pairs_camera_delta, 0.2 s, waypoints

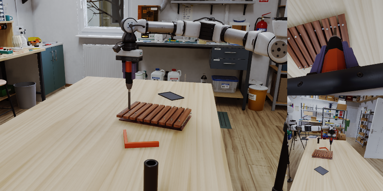R -65 -88 1224, -1 96 29, -92 -12 36, 31. Base. Camera 494, 1 -96 -29

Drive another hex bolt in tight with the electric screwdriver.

position x=+0 y=+4 z=+0 rotation rx=+0.0 ry=+0.0 rz=+0.2 grip=-31
